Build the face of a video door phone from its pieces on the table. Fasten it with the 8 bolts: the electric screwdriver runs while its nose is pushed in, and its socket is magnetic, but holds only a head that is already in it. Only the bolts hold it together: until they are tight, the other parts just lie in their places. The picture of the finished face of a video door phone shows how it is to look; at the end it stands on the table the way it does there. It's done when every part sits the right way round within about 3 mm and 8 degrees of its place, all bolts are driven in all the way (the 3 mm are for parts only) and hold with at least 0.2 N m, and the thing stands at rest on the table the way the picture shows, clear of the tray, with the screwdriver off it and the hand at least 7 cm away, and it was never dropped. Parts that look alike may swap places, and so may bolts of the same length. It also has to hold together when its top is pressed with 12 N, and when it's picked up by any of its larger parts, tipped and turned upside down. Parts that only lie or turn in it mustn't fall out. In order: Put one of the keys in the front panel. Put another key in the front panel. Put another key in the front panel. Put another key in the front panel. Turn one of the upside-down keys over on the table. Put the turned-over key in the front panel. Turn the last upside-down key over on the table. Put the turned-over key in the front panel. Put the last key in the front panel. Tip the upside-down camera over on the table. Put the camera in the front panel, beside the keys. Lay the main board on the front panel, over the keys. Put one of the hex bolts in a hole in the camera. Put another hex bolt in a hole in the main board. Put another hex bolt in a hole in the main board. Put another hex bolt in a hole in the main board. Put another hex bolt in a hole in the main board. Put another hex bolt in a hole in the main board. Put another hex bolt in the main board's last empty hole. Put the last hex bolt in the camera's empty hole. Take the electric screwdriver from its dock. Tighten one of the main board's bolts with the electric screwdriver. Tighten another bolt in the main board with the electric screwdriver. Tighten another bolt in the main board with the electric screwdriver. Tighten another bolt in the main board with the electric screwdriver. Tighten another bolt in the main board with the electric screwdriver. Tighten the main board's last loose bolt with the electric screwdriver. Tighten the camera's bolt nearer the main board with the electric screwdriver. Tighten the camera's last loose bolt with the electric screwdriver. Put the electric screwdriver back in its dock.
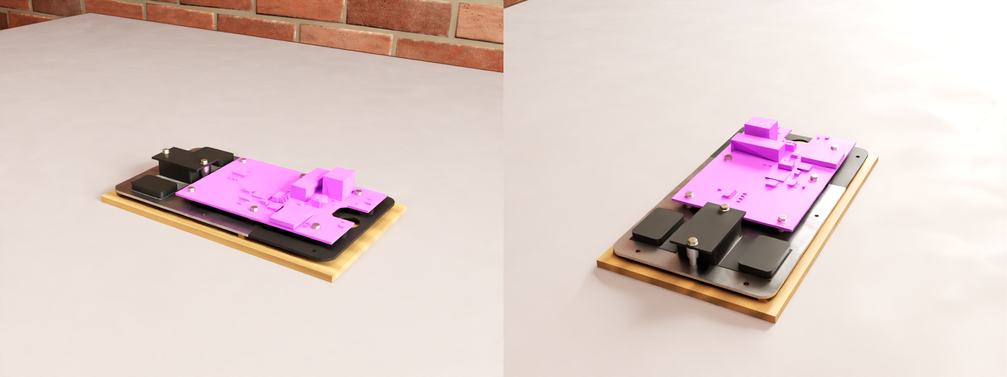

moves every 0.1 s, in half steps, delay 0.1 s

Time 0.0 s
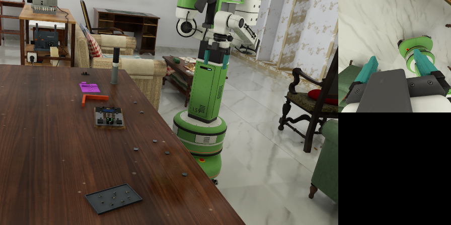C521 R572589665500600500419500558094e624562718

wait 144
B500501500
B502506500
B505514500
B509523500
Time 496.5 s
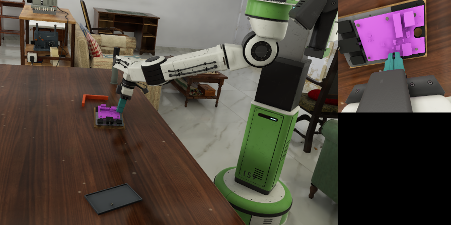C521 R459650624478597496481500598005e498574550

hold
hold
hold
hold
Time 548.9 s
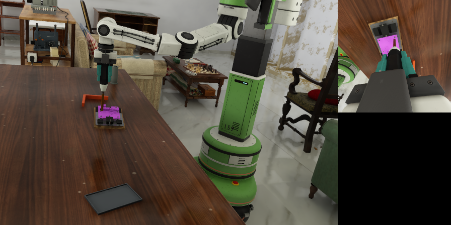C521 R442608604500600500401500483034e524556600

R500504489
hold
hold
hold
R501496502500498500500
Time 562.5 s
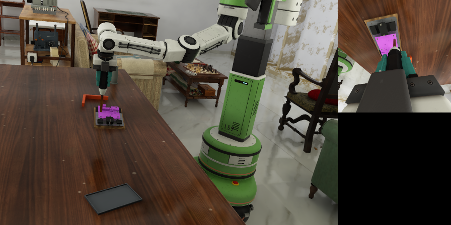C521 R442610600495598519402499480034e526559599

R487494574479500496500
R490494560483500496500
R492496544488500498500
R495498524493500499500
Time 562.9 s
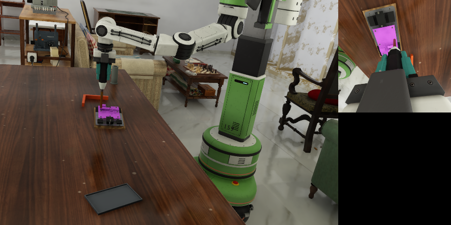C521 R439608615499600503402500481034e521557603

R499498509
hold
hold
hold
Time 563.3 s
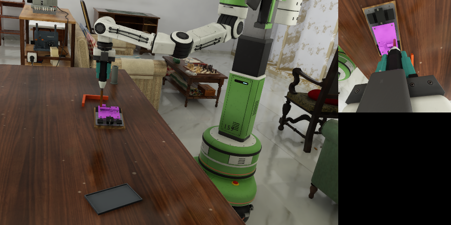C521 R438608618500600500402500481034e519557604

hold
hold
hold
hold
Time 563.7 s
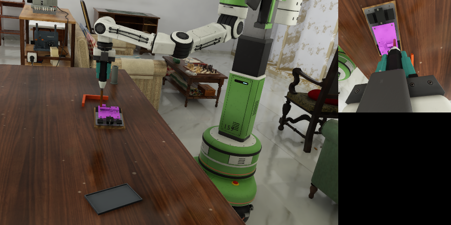C521 R438608618500600500402500481034e519557604

hold
hold
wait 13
R501498502
R500502504
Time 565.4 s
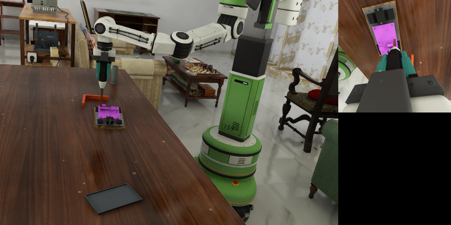C521 R438608618500600500402500481034e519557604

R500504504
R500506504
R500506504
R500506506
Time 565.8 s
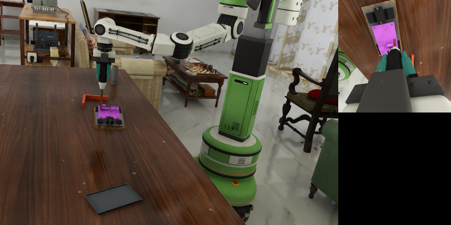C521 R438610619500600500402500481034e519557605

R500506506e499498498
R500506506
R500506504
R500504504
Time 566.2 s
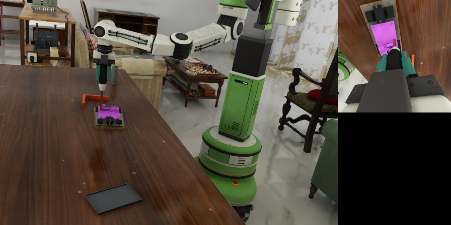C521 R438612620500600500402500481034e519558605

R501504502
R500502500
R500502500
R500502500
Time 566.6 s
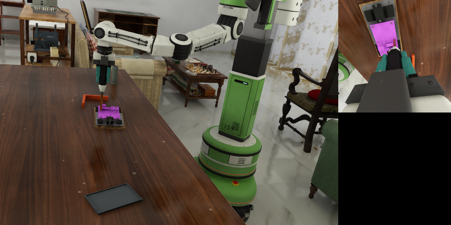C521 R438614620500600500402500481034e519559605

R500502500
R499504498
hold
R499504498
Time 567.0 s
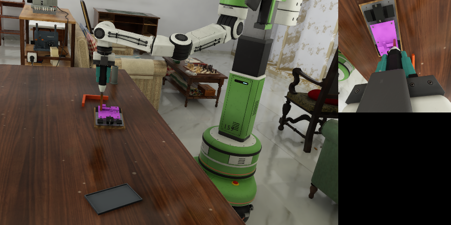C521 R438614620500600500402500481034e519559605

R499506498
hold
R499506498
R499508498
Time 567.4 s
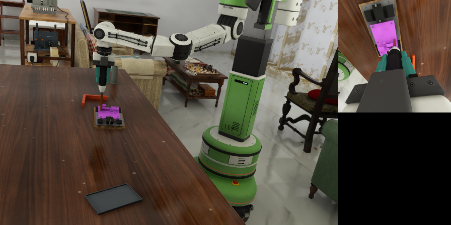C521 R438614620500600501402500481034e519559605

R499510498
hold
R500508500
hold
